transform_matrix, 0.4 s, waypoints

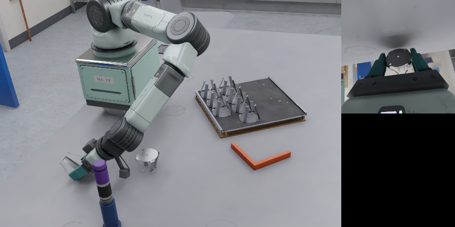R 57 -430 34, -76 -4 -65, 5 -100 0, 64. Camera 714 -1230 812, -34 78 -52, 93 36 -7
matrix: 0.651 0.052 -0.758 0.057 0.035 -0.999 -0.039 -0.430 -0.759 -0.001 -0.652 0.034; gripper: 0.064

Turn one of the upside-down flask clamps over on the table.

matrix: 0.789 0.052 -0.612 0.059 0.043 -0.999 -0.030 -0.429 -0.613 -0.003 -0.790 0.027; gripper: 0.062
